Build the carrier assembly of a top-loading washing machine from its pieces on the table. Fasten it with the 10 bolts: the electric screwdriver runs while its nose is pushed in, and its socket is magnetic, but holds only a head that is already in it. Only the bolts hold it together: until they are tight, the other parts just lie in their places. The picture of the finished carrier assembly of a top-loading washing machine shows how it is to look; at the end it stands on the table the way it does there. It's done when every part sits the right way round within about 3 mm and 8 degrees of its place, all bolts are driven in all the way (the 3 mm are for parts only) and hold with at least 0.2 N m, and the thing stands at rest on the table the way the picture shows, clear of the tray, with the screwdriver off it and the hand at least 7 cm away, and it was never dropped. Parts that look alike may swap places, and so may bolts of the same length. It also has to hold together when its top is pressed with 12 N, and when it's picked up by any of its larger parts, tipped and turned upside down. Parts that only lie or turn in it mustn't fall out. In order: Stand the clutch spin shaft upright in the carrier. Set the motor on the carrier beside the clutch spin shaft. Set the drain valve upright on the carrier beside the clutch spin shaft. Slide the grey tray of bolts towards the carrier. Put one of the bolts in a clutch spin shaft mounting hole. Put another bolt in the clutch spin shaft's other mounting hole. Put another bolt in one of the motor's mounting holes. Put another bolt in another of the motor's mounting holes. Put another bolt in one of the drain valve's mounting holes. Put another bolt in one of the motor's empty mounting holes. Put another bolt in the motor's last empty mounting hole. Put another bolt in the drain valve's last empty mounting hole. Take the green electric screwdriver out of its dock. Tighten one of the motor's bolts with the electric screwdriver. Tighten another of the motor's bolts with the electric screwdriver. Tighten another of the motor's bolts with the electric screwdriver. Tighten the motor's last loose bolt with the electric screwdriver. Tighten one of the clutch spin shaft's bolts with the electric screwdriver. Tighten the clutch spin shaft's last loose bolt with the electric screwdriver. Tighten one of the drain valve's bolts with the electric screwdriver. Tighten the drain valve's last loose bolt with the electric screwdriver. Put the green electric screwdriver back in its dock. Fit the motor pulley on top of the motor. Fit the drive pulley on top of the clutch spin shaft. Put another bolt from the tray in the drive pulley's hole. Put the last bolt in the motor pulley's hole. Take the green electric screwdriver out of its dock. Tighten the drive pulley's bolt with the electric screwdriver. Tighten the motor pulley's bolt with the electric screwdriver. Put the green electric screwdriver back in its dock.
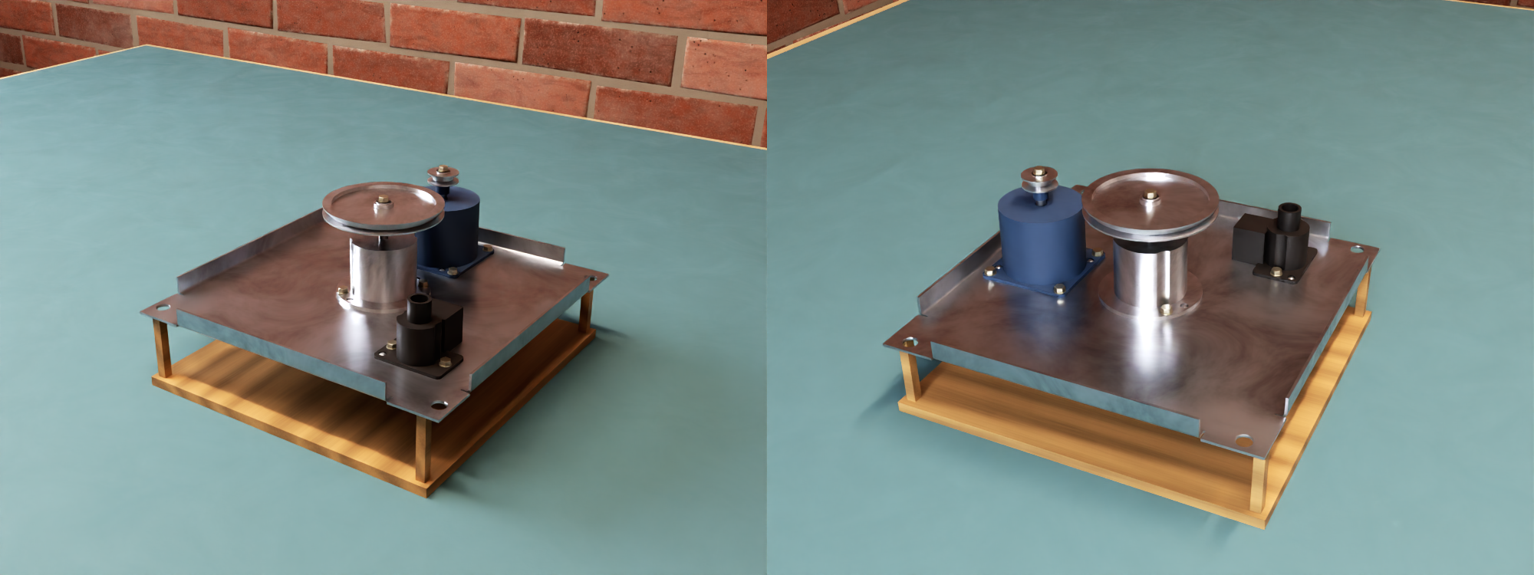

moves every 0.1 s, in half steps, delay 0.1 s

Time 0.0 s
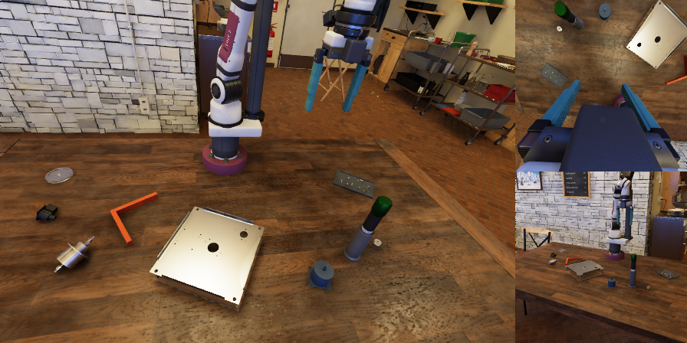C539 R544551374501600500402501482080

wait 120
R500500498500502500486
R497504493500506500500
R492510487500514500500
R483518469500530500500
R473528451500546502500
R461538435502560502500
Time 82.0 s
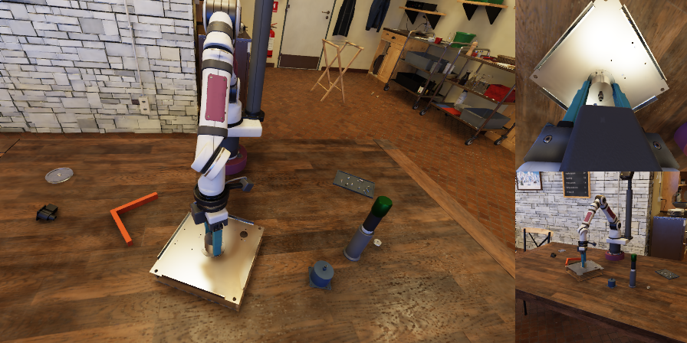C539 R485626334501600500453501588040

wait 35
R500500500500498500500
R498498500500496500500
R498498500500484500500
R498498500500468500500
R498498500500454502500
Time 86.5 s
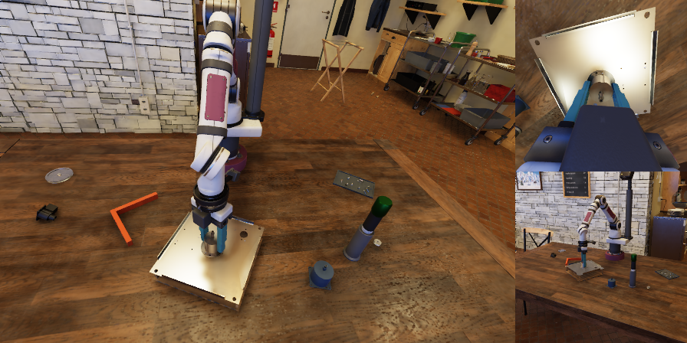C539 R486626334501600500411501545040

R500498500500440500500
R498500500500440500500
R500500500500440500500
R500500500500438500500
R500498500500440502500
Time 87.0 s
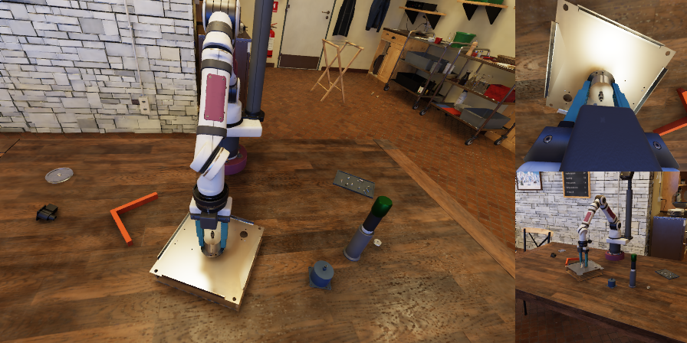C539 R486626334501600500400501491040

R500498500500444500500
R500498502500456500500
R498498500500472500500
R500498500500486500500
hold
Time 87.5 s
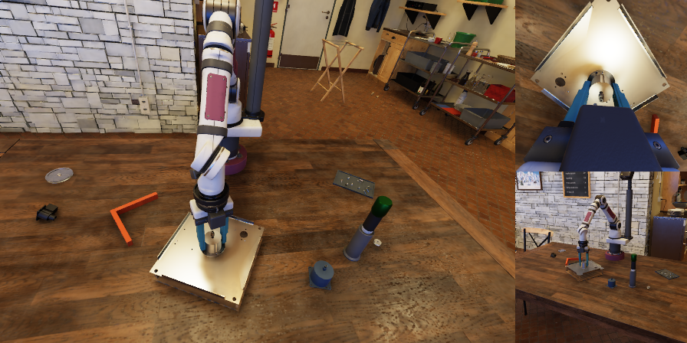C539 R486626334501600500412501453040

hold
hold
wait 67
R498502500500498502500
R498504500502498502500
R500506500
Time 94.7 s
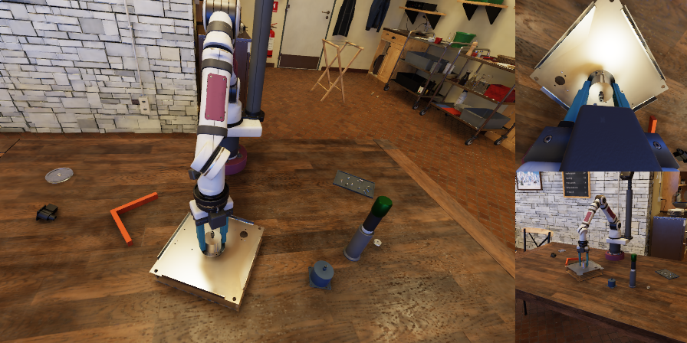C539 R486626334500600500413500451040

R498506500502498502500
R498506502
hold
R498506502500500502500
hold
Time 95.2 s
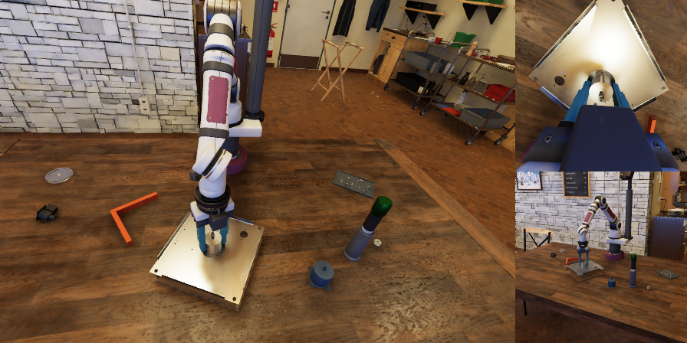C539 R486627334499600501413500451040

hold
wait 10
R498506502500498502500
R498506502500494502500
R498504502500494500500
R498504502500494500500
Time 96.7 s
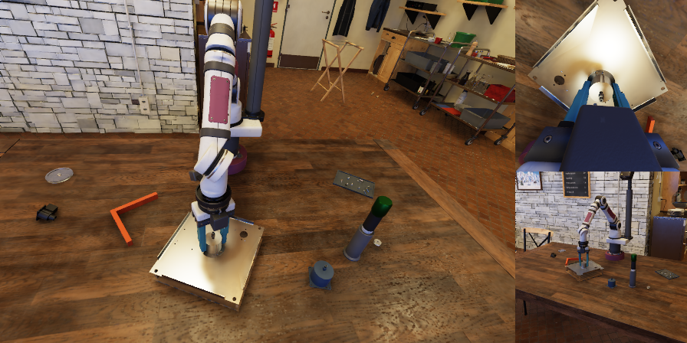C539 R486627334499600501414499449040

hold
R498506502
hold
R498506502502502500500
R498506502500504500500
R498506502500506500500
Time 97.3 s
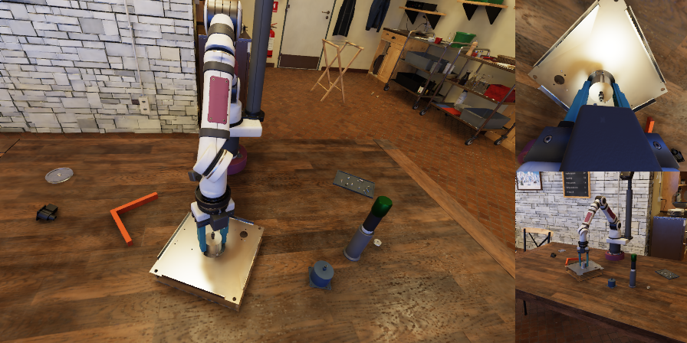C539 R486627334499600501414500449040

R498506502500506500500
R498504502500506502500
R500504502502508502500
hold
R500504502500506500500
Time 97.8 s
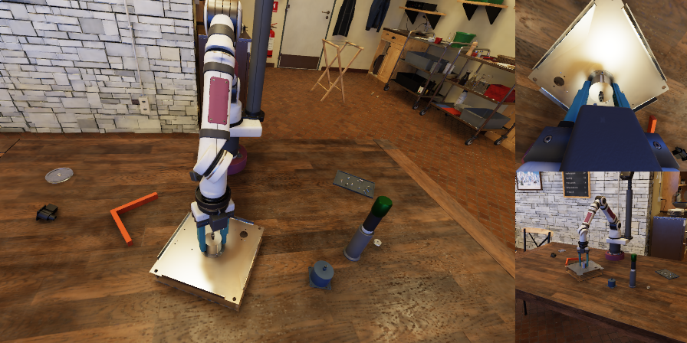C539 R486627334499600501412499452040

hold
R498504502
R498504502500502500500
R498504502500498500500
R498504502500496500500
hold
R498504500
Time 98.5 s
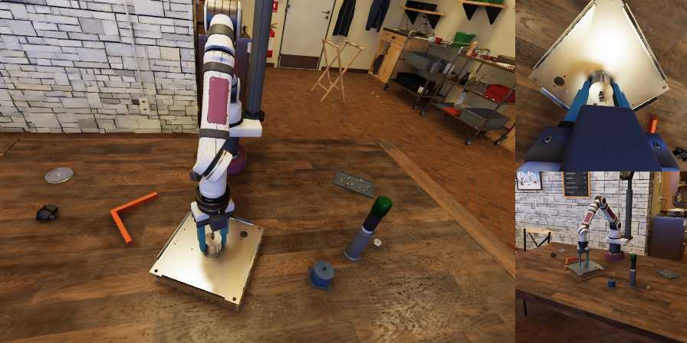C539 R486627334499600501412500452040

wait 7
R498504500500498500514
R498504500500498500509
hold
hold
hold
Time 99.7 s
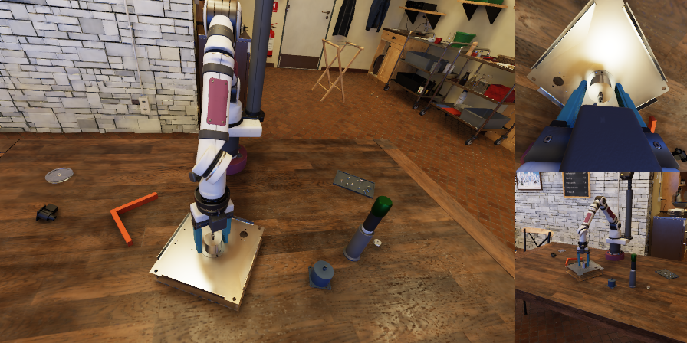C539 R486628334499600501413500451049

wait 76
R500498500
R500494500
R500486500
R502474500
R504464499
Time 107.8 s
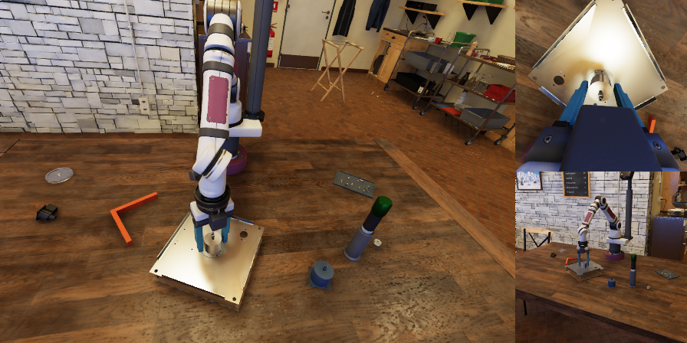C539 R486626334499600501413500451049

R509456495500498500500
R524462492500496500500
R543476484498492500500
R562488477496490499524
R578498469496486497500
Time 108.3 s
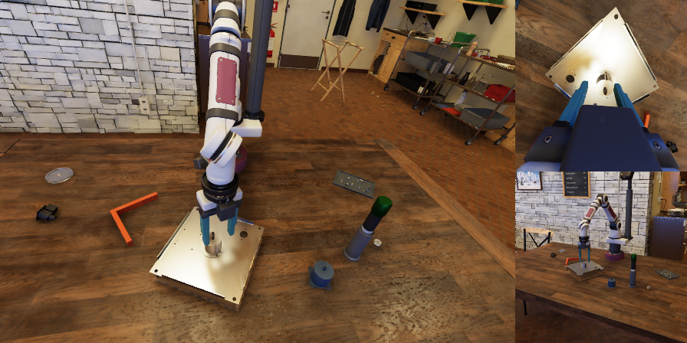C539 R491617332499600500414499448049

R588504469497486495500
R593508474497486495500
R596508480497484495500
R598508483495484495500
R597508487495486495500
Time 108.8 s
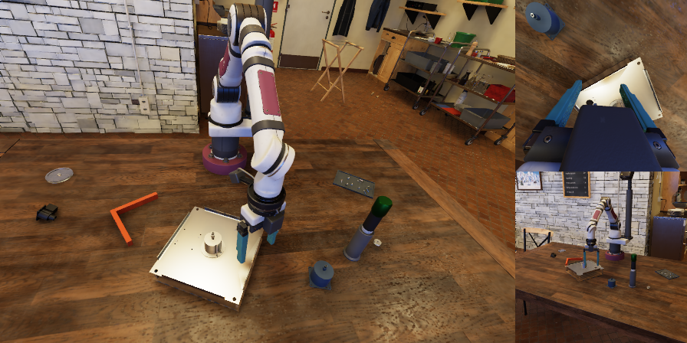C539 R517618325501600498423499436073

R596506493497486495500
R597506499497486495500
R599508503497486493500
R592508506497486493500
R578506506497488495500
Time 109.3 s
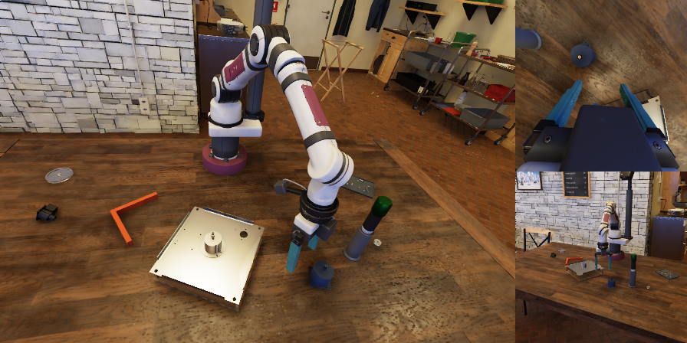C539 R540619324504600495431499428073

R558504505499492496500
R534502503
R514502500498498498500
hold
hold
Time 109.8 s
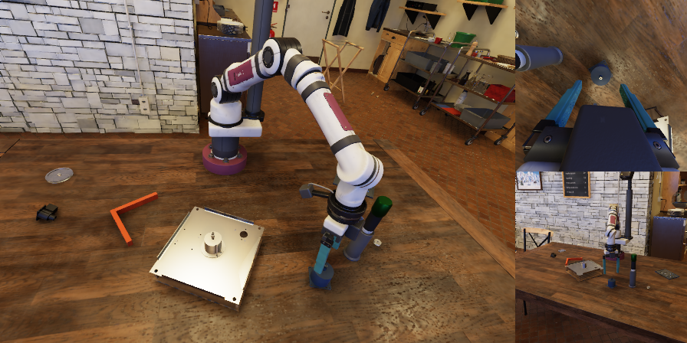C539 R553620325506600494436500423073

R500500500
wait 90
R502502500500500500487
R502506500502500500500
R502514498504500503500
R504532499505500505500
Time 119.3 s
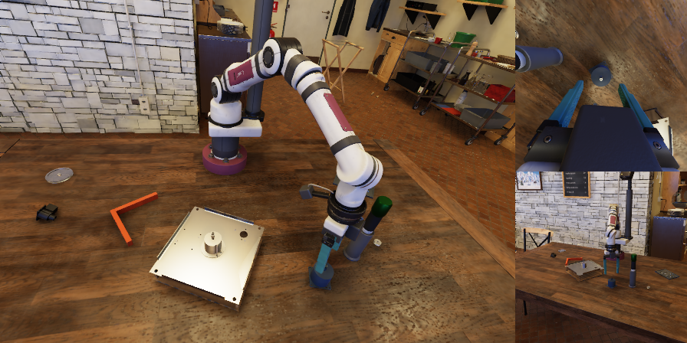C539 R553621325506600495436500423060

R505548497505500507500
R505552497505500509500
R503550496505500507500
R500542498
R500534498
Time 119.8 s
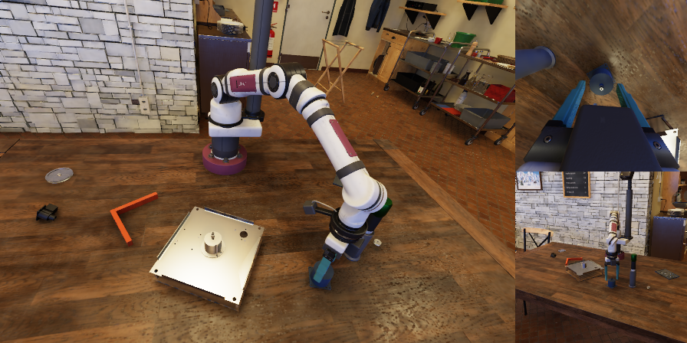C539 R554633325500600500436500423060

R500522500
R500512500
R500506500
hold
hold
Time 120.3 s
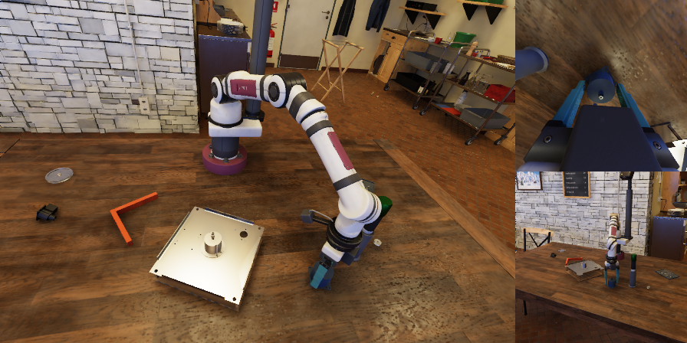C539 R554638325500600500436500423060

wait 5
R500500498500500500460
R500500500500500500460
R500500500500500500460
R500500500500500500490
R500500500500500500490
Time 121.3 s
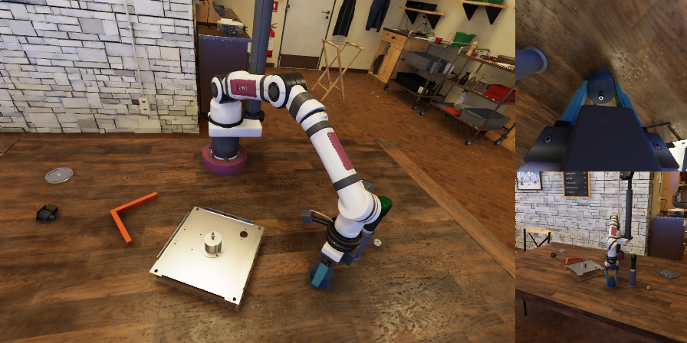C539 R554638325500600500436500423047

R500500500500500500490
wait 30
R500498500
R500496500
R500490500
R498476500500502500500
R494460499500504500500
R482444497500510500500
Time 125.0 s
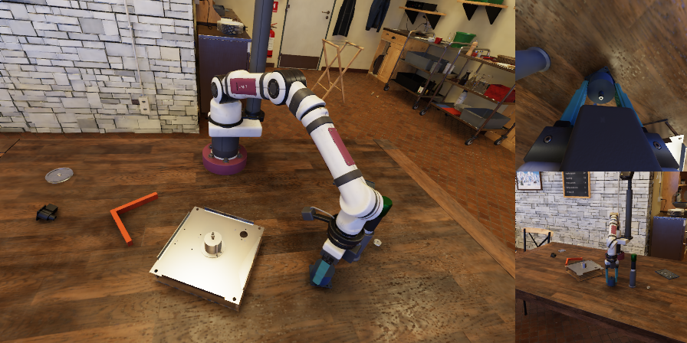C539 R554633325500600500435500424047

R471428493500516500500
R458422494502522500500
R447418492502528502500
R438420493502532502500
R434422494502536502500
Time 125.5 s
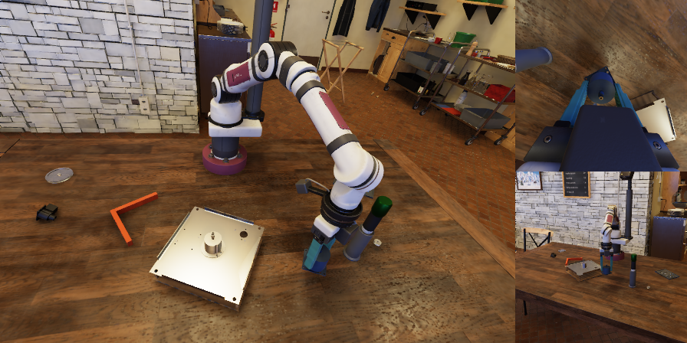C539 R542612322501600500420500440047

R428428497502538502500
R421434500500542500500
R413444501500546500500
R409454502502550502500
R404466507502554502500
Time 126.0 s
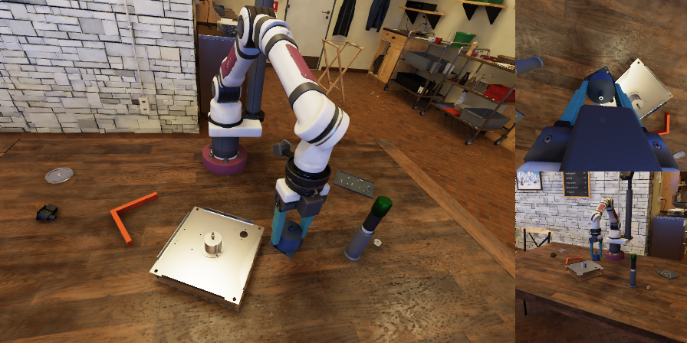C539 R520596322501600499403501476047

R401476513502556502500
R400484519502558502500
R403492525502558502500
R407508528502558502500
R411524529502558502500
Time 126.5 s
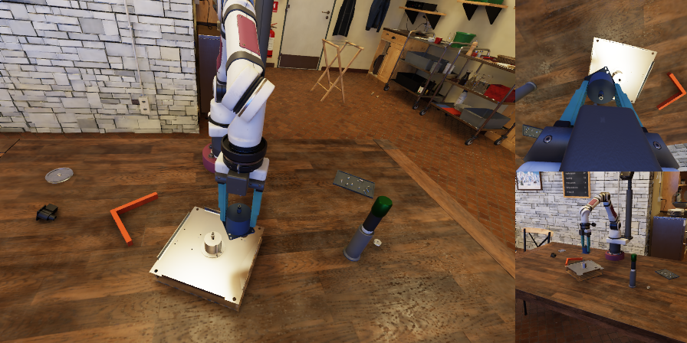C539 R497593326501600499403501523047

R415540529500556502500
R420552530500552500500
R429566529500546500500
R439576529502542502500
R453578527502536502500
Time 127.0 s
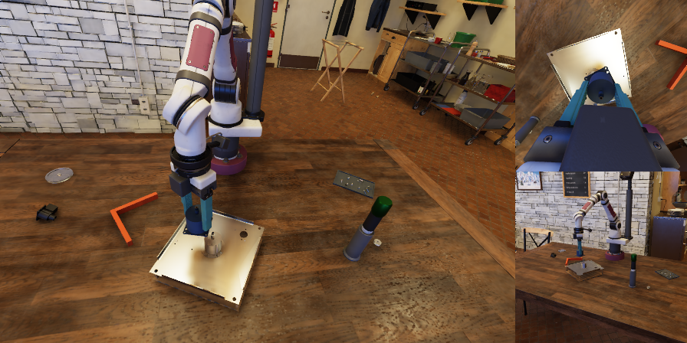C539 R476606334501600499424501565047

R466576523500528502500
R477562517500518502500
R488546510500510500500
R495528505
R500512502
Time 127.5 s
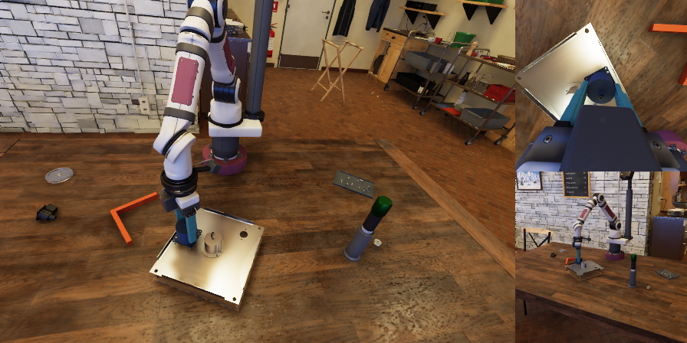C539 R469623339500600500438500578047

hold
R500502500
hold
hold
R500498500
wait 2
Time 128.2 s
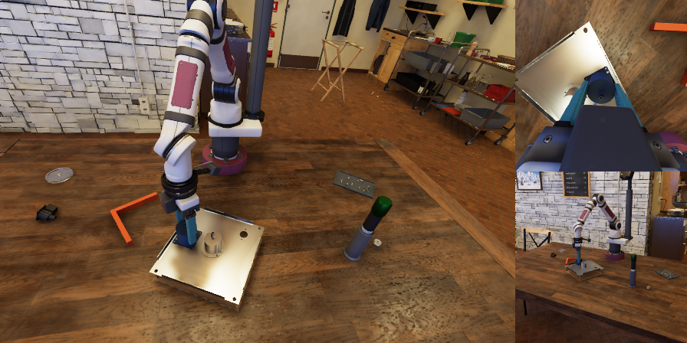C539 R469624339500600500437500578047

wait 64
R500502500
R500504500498498502500
R500506500
R500508500
R500508500
R500506500
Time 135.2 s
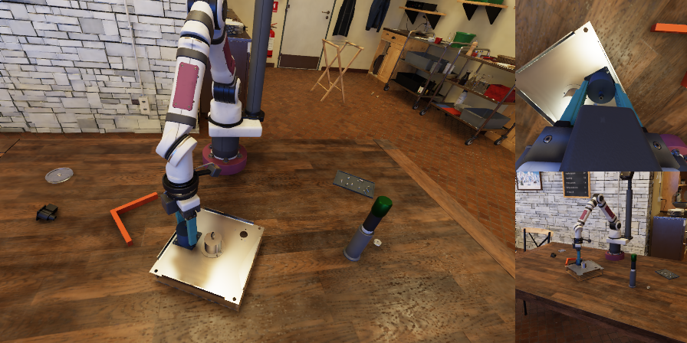C539 R469625339500600499437501577047

R498504500
hold
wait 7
R498504500500498500514
R498504500500498500509
hold
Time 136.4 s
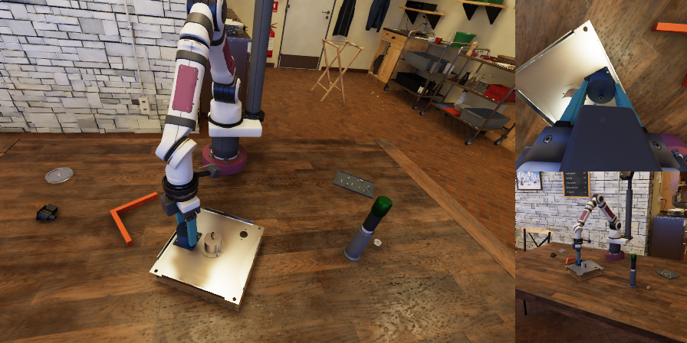C539 R469626339500600500436500577052

hold
hold
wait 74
R500498500
R502494500
R500482498
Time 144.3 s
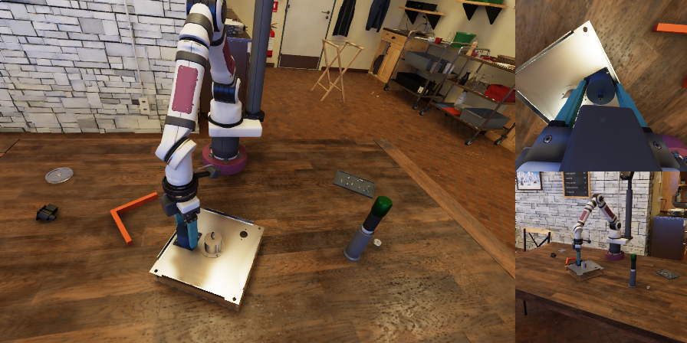C539 R469626339500600499436500577056

R498468498
R492456499498496502500
R484450498495488505500
R466454495494472513500
R447464492493456521511
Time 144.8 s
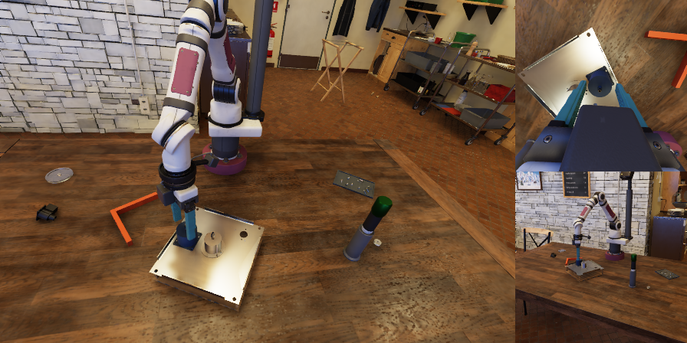C539 R466616338497600496431501572056

R429474491492446527500
R416480491495440534500
R412488496500436540500
R411494500505436543500
R410500506511438544500
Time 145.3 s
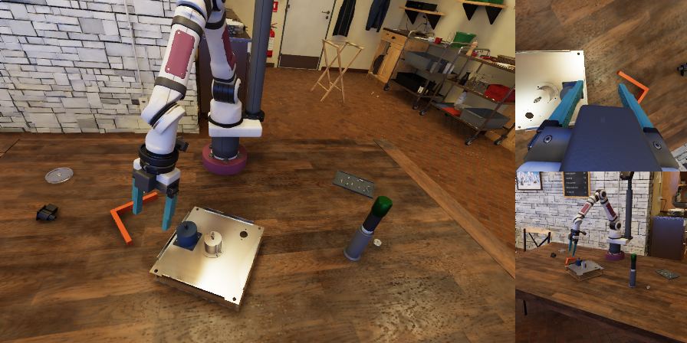C539 R449610337477596486408483534067

R409504512517440545500
R410508517523444546500
R416510519527446547500
R416512521533450548500
R415514523537454546500
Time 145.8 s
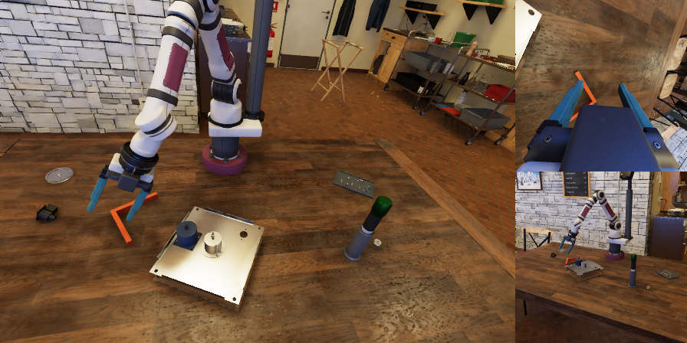C539 R425612341450585482418447478067

R417518526542456545500
R418522530546458545500
R422526532550464544500
R424530535554468543500
R427534537559472539500
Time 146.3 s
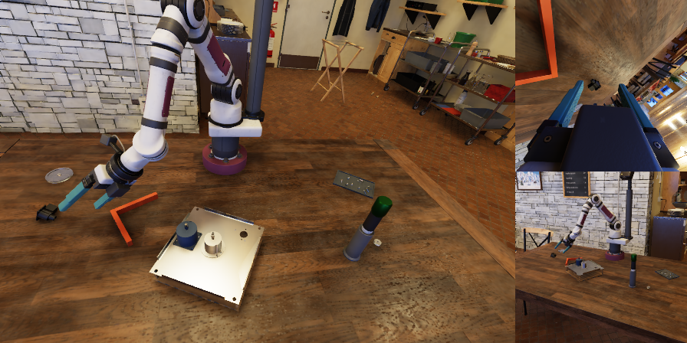C539 R403617349426566487460442429067

R427538539561474538500
R435540539558480533500
R450540535551484526500
R467532527536490518500
R483518516521494511500
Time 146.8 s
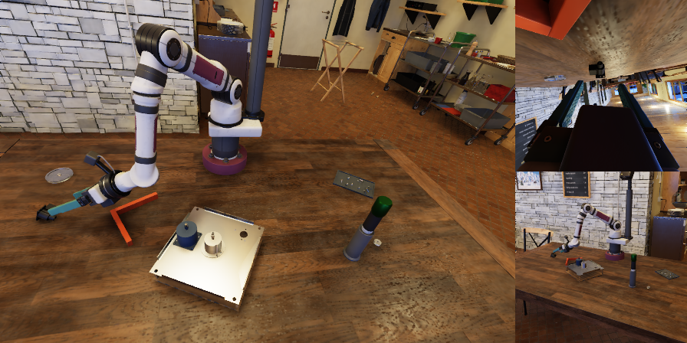C539 R385628360410544499493483402067

R493508509
hold
hold
hold
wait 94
R500500500502500500487
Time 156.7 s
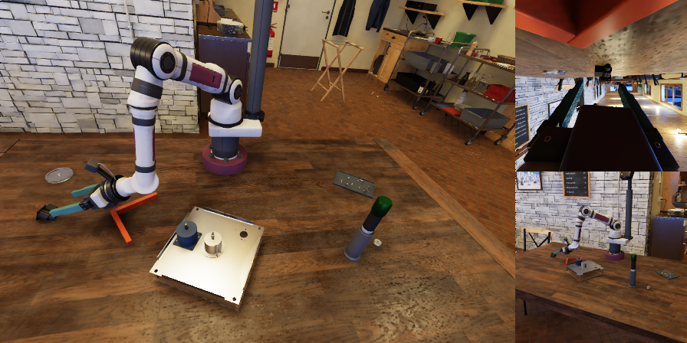C539 R383630361409541500495489401067

R496504499
R490508498
R478516497
R467524493500502500500
R463526492
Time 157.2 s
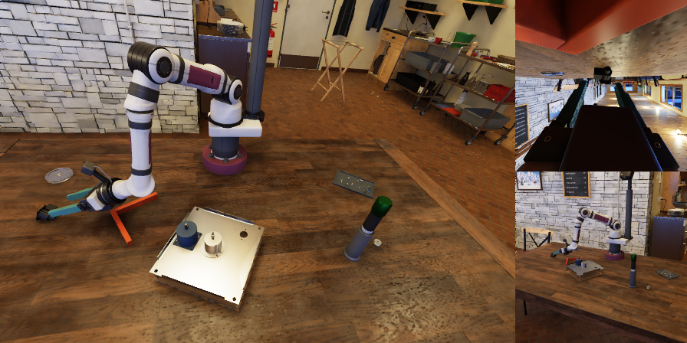C539 R379633360409541501494490401054

R464526494
R470522497
R474520500
R482514499
R490508500
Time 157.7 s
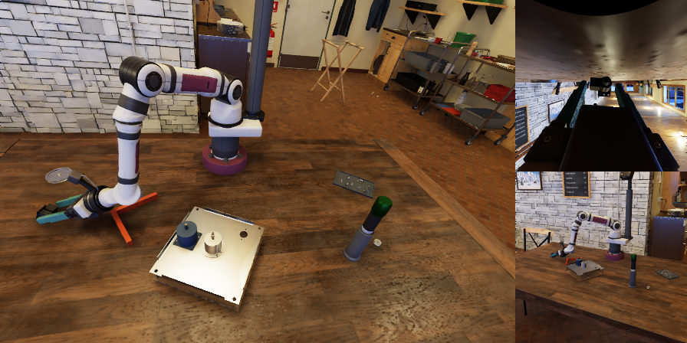C539 R371639360409541502494490401054

R494504501
hold
R500500500
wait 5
R500500500500500500460
R500500500500500500460
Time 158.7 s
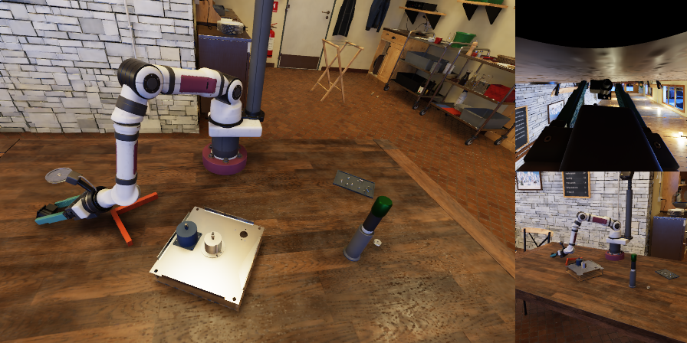C539 R370639360409541501494490401054

R500500500500500500460
R500500500500500500460
R500500500500500500490
R500500500500500500490
R500500500500500500490
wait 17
R500498500
R500496498
R500490498498500500500
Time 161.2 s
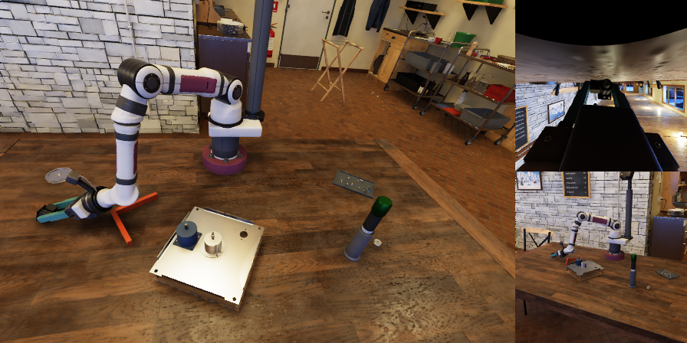C539 R370639360409541501494490401041

R504476499494504501500
R510462500488512502500
R519452497475522504500
R527448494462532508500
R535448495451540513500
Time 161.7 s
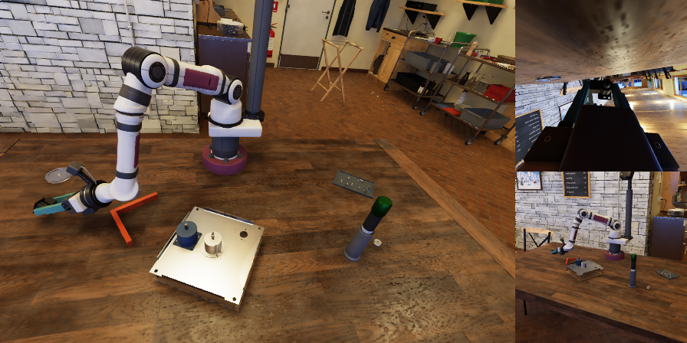C539 R374629359408539507481471406041

R541454496445546514500
R543460497443548515500
R545464495443548515500
R545470495445548518500
R547474497444548520500
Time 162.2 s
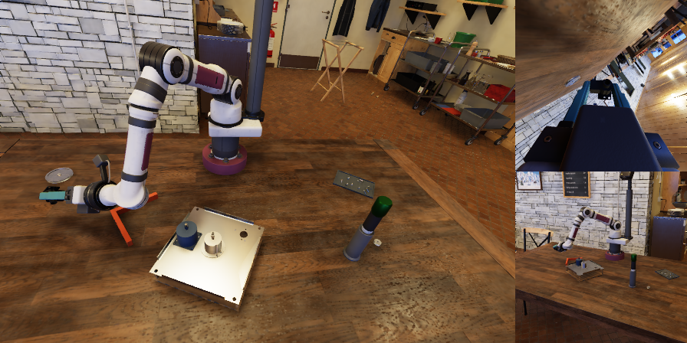C539 R386618357410535527456427447041

R547480499444548522500
R546484501444548522500
R546486501446548522500
R546486501448550524500
R548492501449550527500
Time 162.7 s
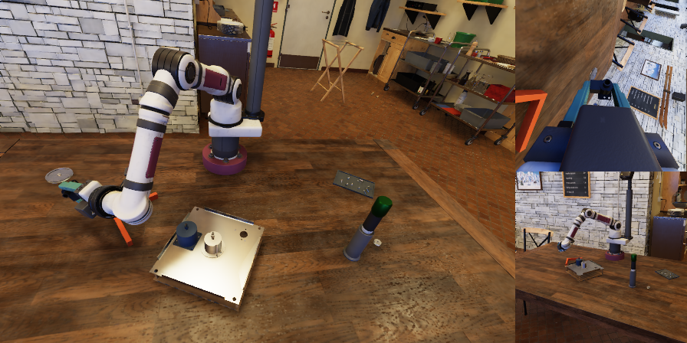C539 R398613356420536548464407509041

R548496503451550527500
R550498504451550527500
R550500504453552529500
R550504506455554529500
R550506506457556530500
